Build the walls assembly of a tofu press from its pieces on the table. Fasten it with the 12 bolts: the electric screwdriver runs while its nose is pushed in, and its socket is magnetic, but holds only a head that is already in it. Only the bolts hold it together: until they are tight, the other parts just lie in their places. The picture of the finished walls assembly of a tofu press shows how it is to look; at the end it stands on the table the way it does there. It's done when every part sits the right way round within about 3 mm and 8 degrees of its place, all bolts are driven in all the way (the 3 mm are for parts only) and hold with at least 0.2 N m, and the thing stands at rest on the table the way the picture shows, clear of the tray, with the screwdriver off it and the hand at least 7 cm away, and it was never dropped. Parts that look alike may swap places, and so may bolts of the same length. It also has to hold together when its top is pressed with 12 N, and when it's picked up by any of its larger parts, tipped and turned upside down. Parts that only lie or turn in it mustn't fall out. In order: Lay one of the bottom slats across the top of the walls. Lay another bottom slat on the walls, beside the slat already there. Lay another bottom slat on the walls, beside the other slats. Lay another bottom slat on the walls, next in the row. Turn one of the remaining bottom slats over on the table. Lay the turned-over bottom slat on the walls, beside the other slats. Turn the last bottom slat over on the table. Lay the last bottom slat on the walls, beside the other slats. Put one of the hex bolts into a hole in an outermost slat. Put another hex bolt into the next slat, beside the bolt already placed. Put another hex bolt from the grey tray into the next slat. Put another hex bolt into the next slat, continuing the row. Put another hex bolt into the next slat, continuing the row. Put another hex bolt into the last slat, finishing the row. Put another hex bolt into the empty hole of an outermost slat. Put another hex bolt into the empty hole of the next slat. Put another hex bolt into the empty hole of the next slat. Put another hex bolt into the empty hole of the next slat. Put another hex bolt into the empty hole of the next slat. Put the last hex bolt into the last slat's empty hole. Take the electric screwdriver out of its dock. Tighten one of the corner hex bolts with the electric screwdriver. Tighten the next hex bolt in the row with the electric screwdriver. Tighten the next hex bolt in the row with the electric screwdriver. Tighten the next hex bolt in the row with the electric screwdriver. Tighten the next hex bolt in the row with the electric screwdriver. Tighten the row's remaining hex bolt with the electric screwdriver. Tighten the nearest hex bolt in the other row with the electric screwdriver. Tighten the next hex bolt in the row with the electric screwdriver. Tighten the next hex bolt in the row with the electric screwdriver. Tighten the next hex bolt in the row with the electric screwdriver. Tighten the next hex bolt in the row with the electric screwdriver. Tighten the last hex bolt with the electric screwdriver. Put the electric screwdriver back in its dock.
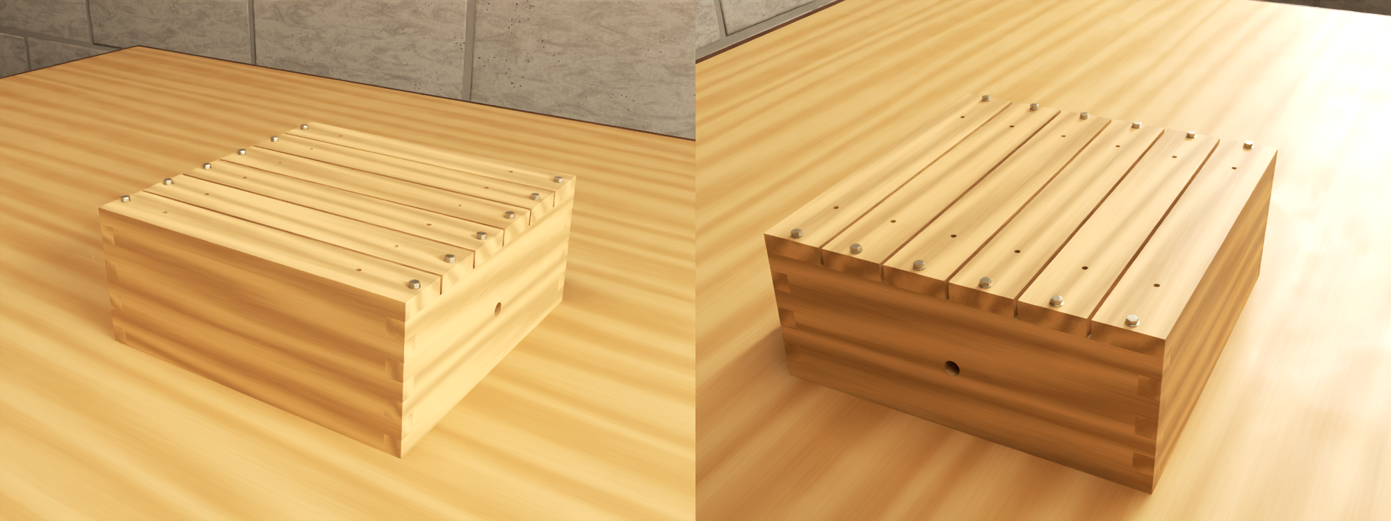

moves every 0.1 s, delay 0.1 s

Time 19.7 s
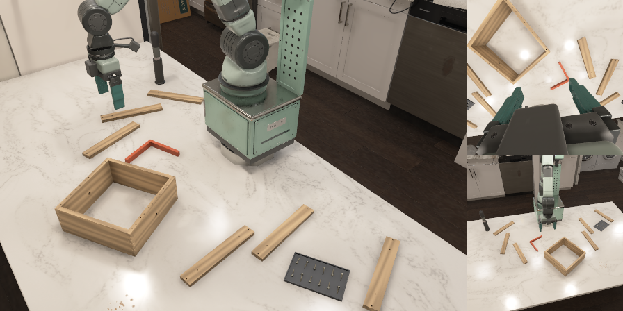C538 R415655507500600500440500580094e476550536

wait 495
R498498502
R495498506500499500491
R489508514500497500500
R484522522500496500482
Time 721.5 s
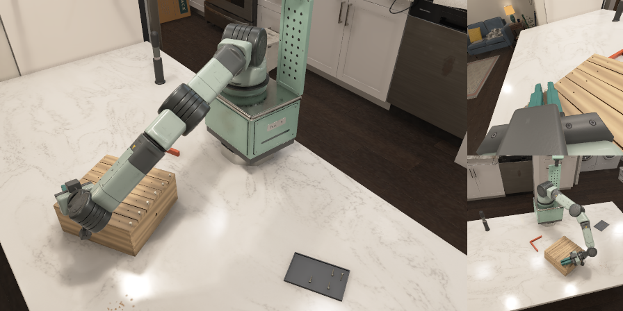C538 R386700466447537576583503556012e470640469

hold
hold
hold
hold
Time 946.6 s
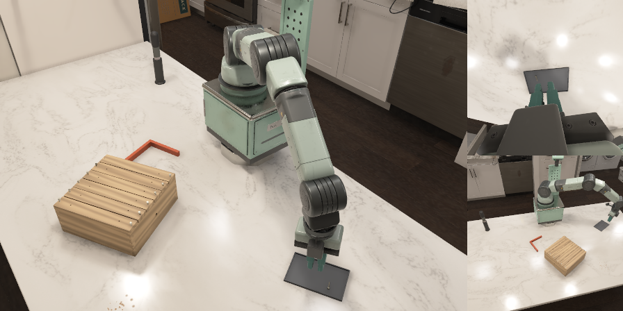C538 R549703400506600507406504534012e523605466

R523544504503498501500
R513543502
R507533500500500500500
R502524500500500500500
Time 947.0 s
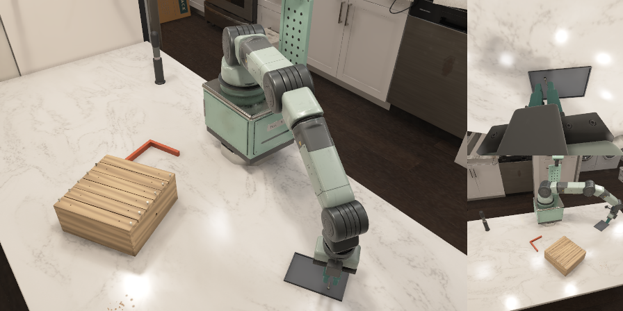C538 R558719401504599511405501532012e532622463

R500514500
R499506499
hold
R500500500
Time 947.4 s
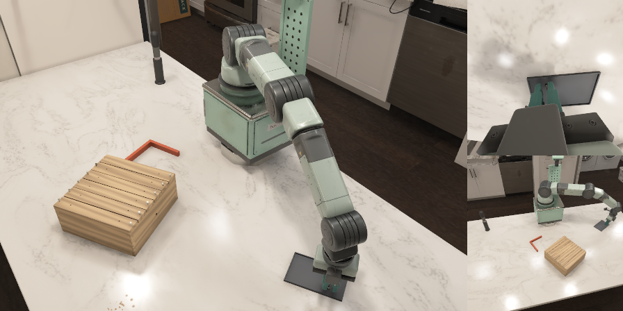C538 R558725401504599511405501532012e533629463

hold
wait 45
R499502500
R498504500
R498506501501500501500
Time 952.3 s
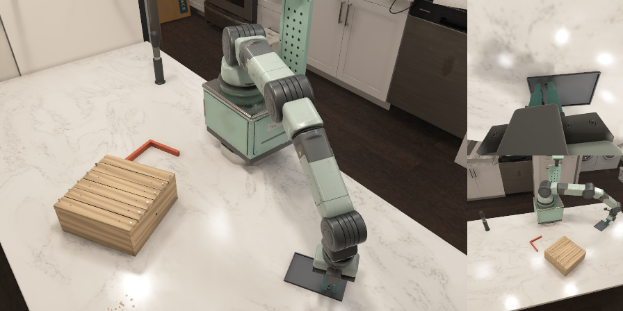C538 R558725401504599511405501532012e532629463

R499506501
R500506501
R500505500
R500504500
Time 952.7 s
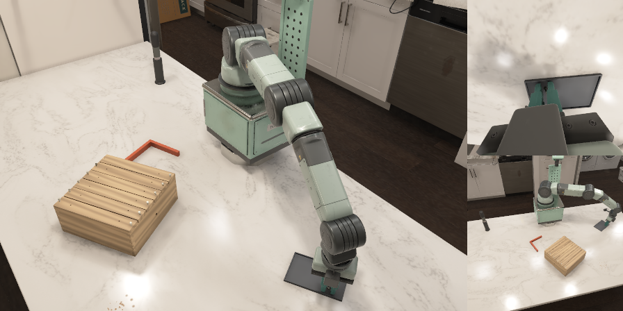C538 R558727401504599512405499532012e533631463

R500503500
hold
R500502500
hold
hold
R500501500500500500488
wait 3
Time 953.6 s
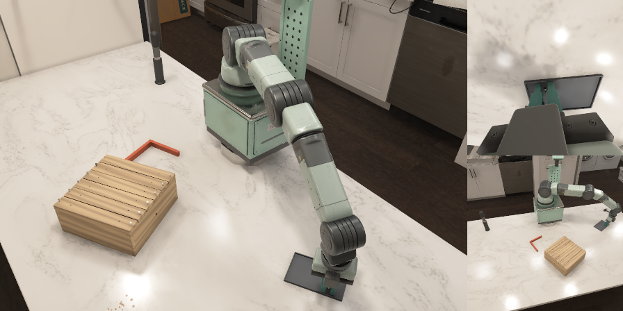C538 R558728401504599512405500532011e533632463

hold
R499502500
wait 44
R499501500
R497495500
R494488500499501499500
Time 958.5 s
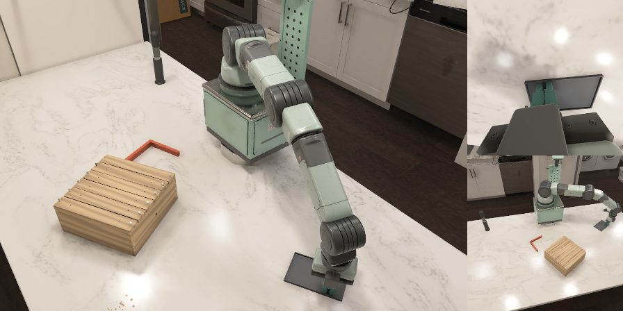C538 R558728401504599512405500532006e533632463

R486478498498502498500
R476473498497502498500
R467467497495502498500
R462465498495503497500
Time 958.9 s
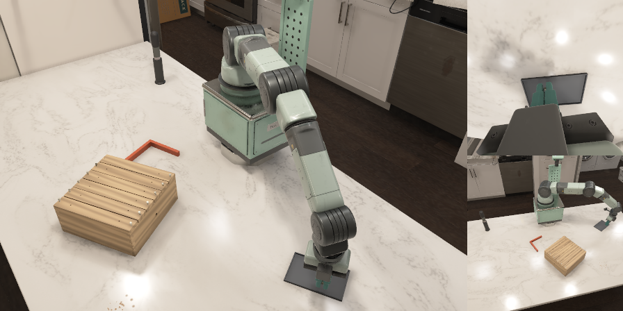C538 R550718400506599508406503535006e525615463

R458466498494503497500
R457472500494503497500
R456478500493504498500
R451480499492504498500
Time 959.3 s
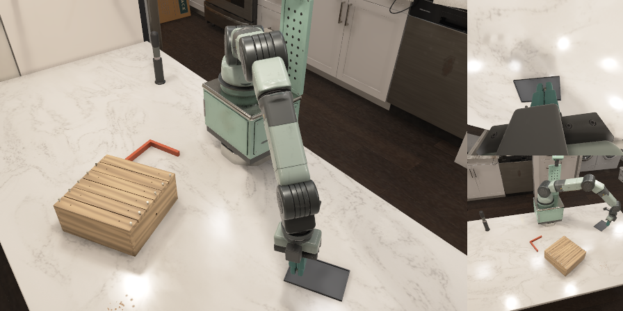C538 R535706400510599500408510538006e515601466

R450485501492504498500
R447488503491504498500
R449492506491504499500
R449495508491504500500
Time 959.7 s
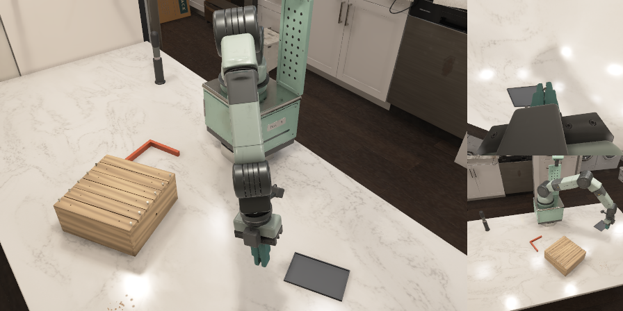C538 R510699401513598484411518542006e497588473

R449495511491505500500
R447494513491505500500
R449494515491505501500
R451497517491505502500
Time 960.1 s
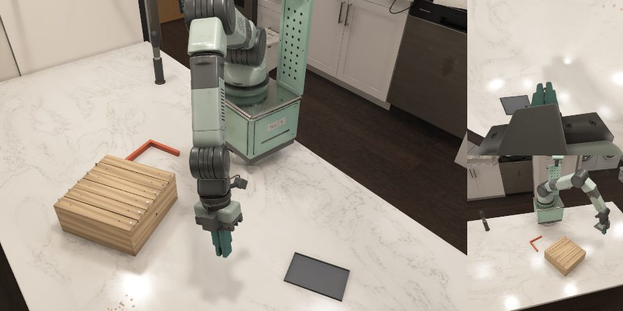C538 R488697407510595471414523545006e482581481

R452498518490505502500
R450498519490505503500
R452497522491505504500
R452496527491505504500
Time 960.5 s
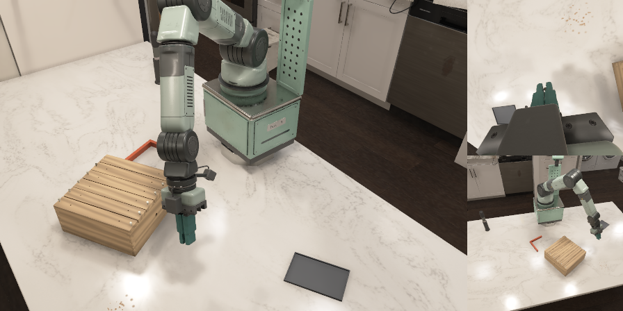C538 R470696414505591458416526548006e472579489

R454496529491505504500
R455498531491506505500
R458499532491506506500
R460499533491506507500
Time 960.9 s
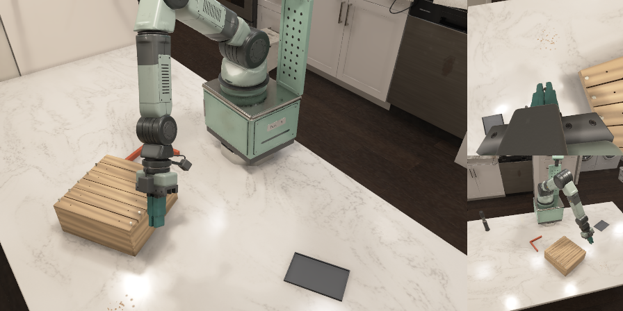C538 R448694428493584445419527551006e456576505

R459499535491506507500
R458499535492506508500
R459497537492507508500
R462496541493507509500
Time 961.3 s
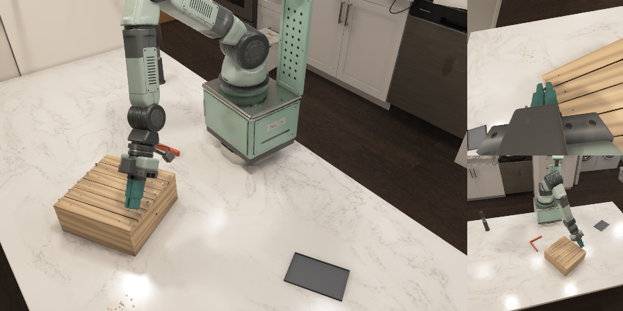C538 R431694443479575437420524555006e447576517

R465497544493507510500
R467499545493508510500
R470500547494508510500
R472501550495508511500
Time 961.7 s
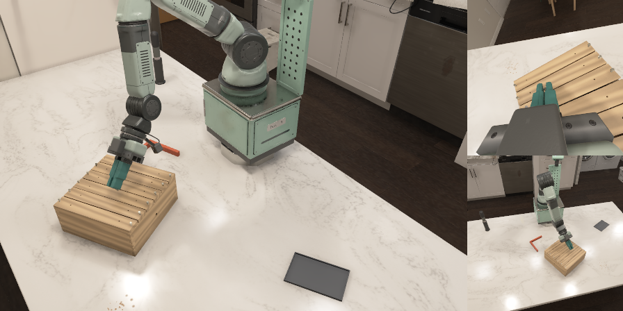C538 R418693459465565433423520561006e442577525

R475500549495508512500
R477500548495509513500
R479502548496509513500
R480504550497509512500
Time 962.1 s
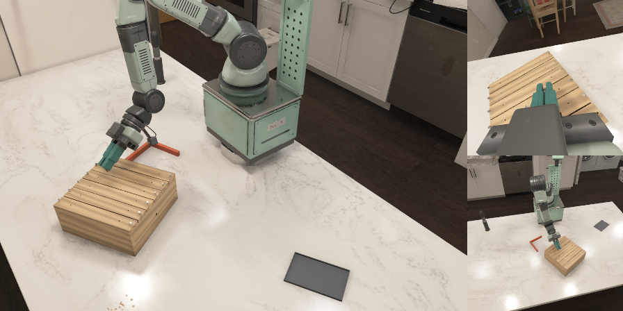C538 R407693483444551435429510569006e434583537

R484506544498508511500
R489507536498507509500
R494508522499505506500
R497507510
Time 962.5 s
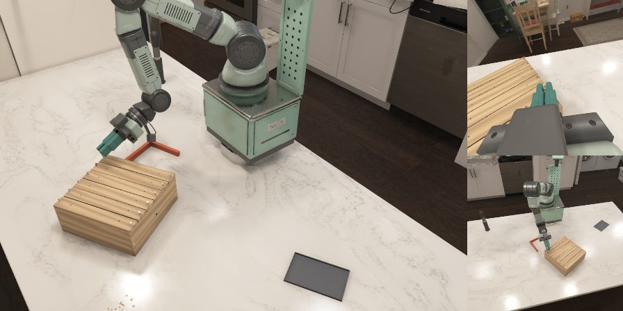C538 R401695501430540441436502577006e428592544

R499505503500501501500
hold
R500501500
hold
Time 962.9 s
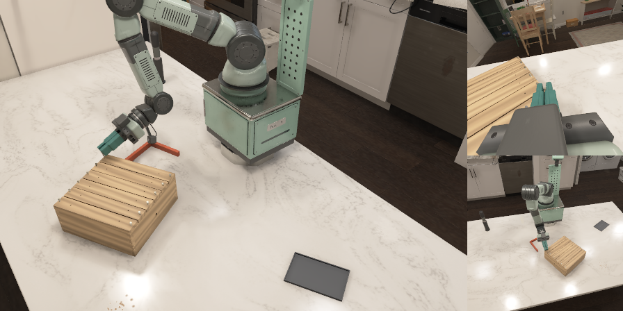C538 R401697502429539441437501578006e427594544

R500500500
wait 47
R500501500
R501502499
R501503499
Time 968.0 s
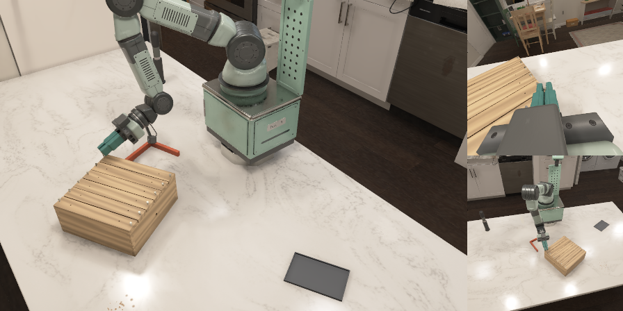C538 R401697502429539441437501577006e427594544

R501504499
R500503500
R500503500
hold
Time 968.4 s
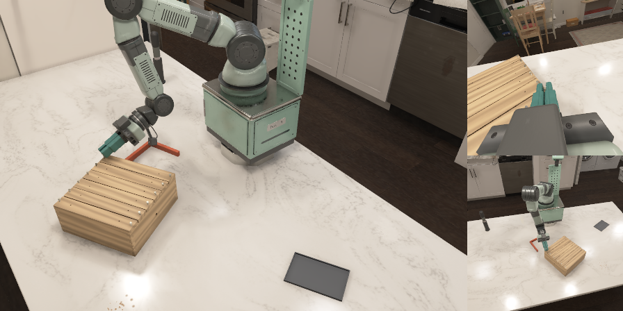C538 R401698502429539441437501577006e426596543

R500503500
hold
hold
R500501500
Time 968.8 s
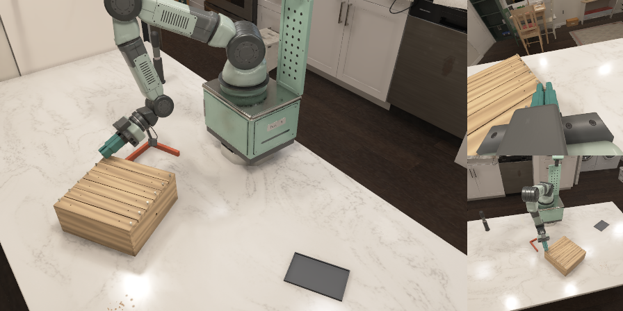C538 R401699502429539441437502577006e426597543

R500502500
hold
R500501500
hold
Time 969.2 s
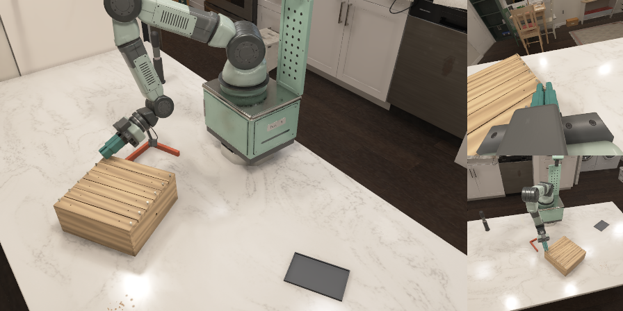C538 R401700502429539441437501577006e426597543

hold
hold
hold
hold
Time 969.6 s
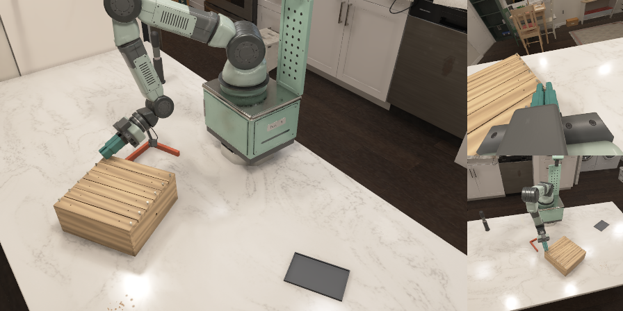C538 R401700502429539441437501577006e426598543

hold
hold
hold
hold
hold
